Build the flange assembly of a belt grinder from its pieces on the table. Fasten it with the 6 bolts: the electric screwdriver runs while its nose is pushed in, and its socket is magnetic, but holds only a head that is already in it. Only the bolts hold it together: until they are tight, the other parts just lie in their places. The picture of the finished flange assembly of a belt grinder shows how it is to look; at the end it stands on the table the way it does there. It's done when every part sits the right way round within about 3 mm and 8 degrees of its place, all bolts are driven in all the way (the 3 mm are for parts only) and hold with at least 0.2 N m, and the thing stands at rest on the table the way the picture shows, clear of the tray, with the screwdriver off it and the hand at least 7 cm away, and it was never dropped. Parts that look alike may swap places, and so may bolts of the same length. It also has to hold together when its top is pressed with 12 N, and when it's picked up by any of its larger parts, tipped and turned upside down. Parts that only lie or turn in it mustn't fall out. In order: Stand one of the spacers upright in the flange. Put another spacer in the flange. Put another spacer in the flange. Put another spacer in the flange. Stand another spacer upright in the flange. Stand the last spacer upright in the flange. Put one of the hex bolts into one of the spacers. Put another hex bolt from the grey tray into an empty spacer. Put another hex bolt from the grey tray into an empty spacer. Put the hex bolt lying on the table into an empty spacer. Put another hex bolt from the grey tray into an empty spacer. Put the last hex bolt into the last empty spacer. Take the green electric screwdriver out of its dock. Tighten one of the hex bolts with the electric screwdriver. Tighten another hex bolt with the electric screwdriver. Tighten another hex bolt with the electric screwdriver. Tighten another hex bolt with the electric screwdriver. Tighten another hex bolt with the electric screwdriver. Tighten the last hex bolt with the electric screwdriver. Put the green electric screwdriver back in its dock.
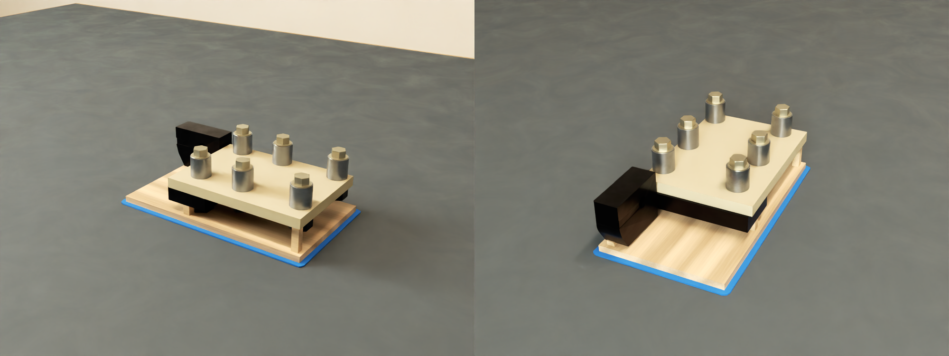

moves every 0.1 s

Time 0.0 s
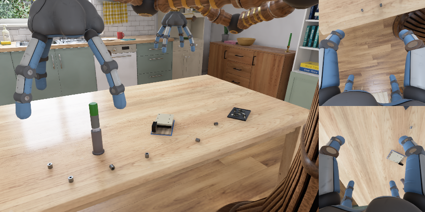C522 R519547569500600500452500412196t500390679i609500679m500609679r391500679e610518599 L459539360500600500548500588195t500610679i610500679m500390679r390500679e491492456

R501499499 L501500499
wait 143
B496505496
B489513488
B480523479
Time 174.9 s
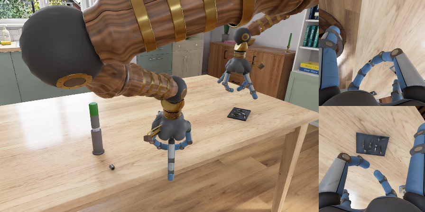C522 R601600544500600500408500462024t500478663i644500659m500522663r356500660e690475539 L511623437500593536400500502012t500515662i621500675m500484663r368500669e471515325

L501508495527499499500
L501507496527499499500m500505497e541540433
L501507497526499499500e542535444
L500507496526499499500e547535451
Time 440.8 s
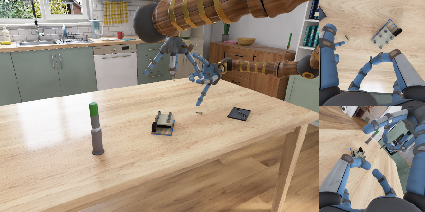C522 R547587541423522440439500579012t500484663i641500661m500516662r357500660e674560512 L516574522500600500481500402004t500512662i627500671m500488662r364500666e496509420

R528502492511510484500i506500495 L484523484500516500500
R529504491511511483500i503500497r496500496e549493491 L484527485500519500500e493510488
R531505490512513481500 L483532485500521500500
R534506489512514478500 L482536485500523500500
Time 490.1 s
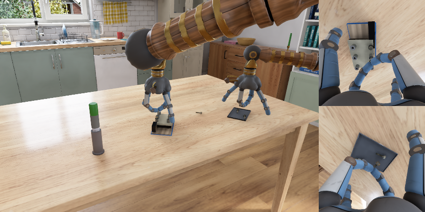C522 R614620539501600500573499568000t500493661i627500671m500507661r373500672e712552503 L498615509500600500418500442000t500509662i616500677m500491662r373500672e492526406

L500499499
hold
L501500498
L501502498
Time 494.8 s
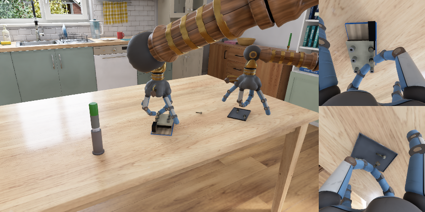C522 R614620539501600500573499568000t500493661i627500671m500507661r373500672e712552503 L498619509500600500418500442021t500520662i646500657m500480663r363500665e493527406

hold
Lr494500495
Lr494500495
hold
Lr495500496
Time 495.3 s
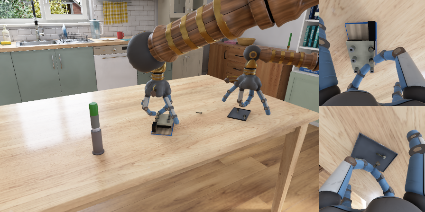C522 R614620539501600500573499568000t500493661i627500671m500507661r373500672e712552503 L498619509500600500418500442021t500520662i646500657m500480663r361500663e493527406

Lr495500496
Lr495500496
Lr496500496
Lr497500497
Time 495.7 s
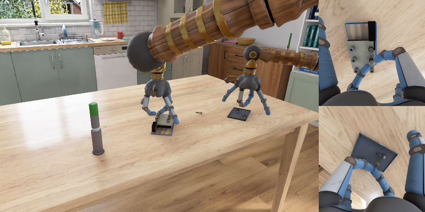C522 R614620539501600500573499568000t500493661i627500671m500507661r373500672e712552503 L498619509500600500418500442021t500520662i646500657m500480663r356500659e493527406

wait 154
Rm500496497
hold
hold
hold
hold
hold
hold
hold
hold
hold
hold
hold
hold
R499498499501499501500
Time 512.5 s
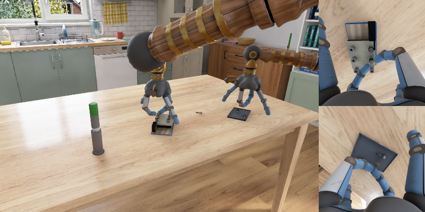C522 R614620539501600500573499568000t500493661i627500671m500507661r373500672e712552503 L498619509500600500418500442021t500520662i646500657m500480663r354500658e493527406

R495495498502496502500
R490492497503491504500
R483488497506486507500
R478484497507482510500e505492504 L500497499
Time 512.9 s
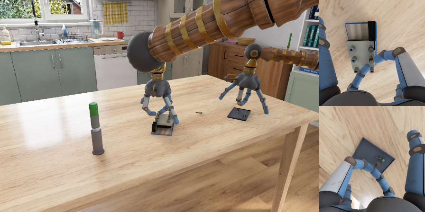C522 R610617539494600505564500577000t500493661i627500671m500507661r373500672e714551503 L498619509500600500418500442021t500520662i646500657m500480663r354500658e493527406

R473480497508478512500 L500491499
R470478497508476513500 L501483499500499500500
R470477497506475515500 L503477500500497500500
R470477497505475516500e506493502 L505472502500493500500e498487505
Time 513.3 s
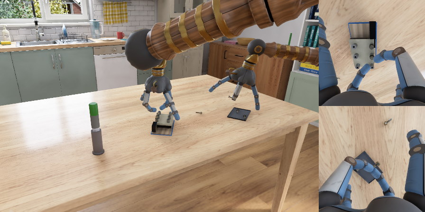C522 R596609538473596509533500594000t500493661i627500671m500507661r373500672e716547504 L499613509500600500420500441021t500520662i646500657m500480663r354500658e491525406

R470478498504475516500 L508468504500486500500
R469479499502475517500 L510466505500481500500
R468481500500476518500 L513464506499479500500
R467482500499477519500 L513460507499478500500e503484513
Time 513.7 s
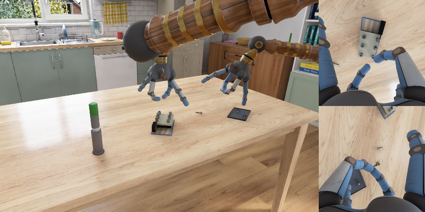C522 R582600537450586498496500600000t500493661i627500671m500507661r373500672e717545506 L503598512500600500438500422021t500520662i646500657m500480663r354500658e490520408

R466483500497478520500 L515459508500477499500
R465483502495479521500 L515459508500477499500
R465485503493481522500 L515460506500478500500e505484514
R465487504492483523500 L515462507500479500500
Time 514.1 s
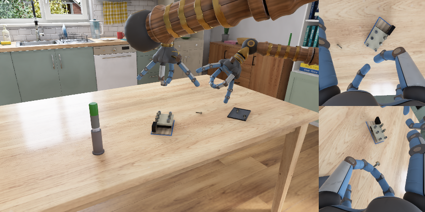C522 R566592537431567473464501593000t500493661i627500671m500507661r373500672e708549508 L510581516500600500469500405021t500520662i646500657m500480663r354500658e491513412

R464489505490484523500 L517467510500481500500
R463490504488486523500 L520476513499485500500
R465491504487488521500e444515508 L521486517499492500500
R467492503488488519500e444504514 L522493518500497499500
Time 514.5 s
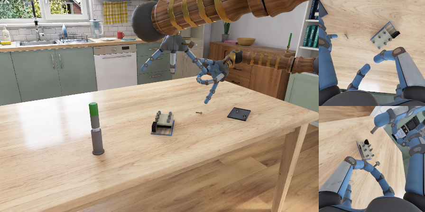C522 R551587539423536448444501583000t500493661i627500671m500507661r373500672e687558510 L518570522500600500491500400021t500520662i646500657m500480663r354500658e496508420

R469492503488489517500 L522496518
R471492503487490516500e438495515 L520497517e520492521
R472493499489492513500 L517497516
R473494492492494509500 L514498513
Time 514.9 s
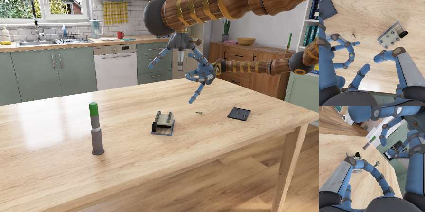C522 R538583540427507432431500573000t500493661i627500671m500507661r373500672e663556516 L526569531500600499491499400021t500520662i646500657m500480663r354500658e504505429

R476495485495496506500 L511499508
R482497484
R489499488 L501498499
R495499493
